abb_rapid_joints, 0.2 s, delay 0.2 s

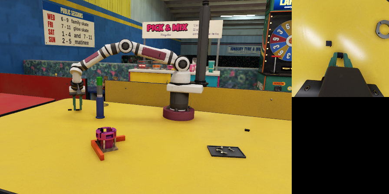R joints 68 68 54 -43 63 72, 127 -560 21, -29 -23 -93, -60 80 -1, 21. Camera 1145 196 340, -93 -31 -20, -32 95 2
MoveAbsJ [68.4,68.4,54.2,-43.3,63.3,72.4], vmax, fine, tool0;
g_MoveTo 20.8;

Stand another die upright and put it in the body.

MoveAbsJ [66.6,63.9,51.8,-34.0,75.9,58.7], vmax, fine, tool0;
g_MoveTo 16.1;
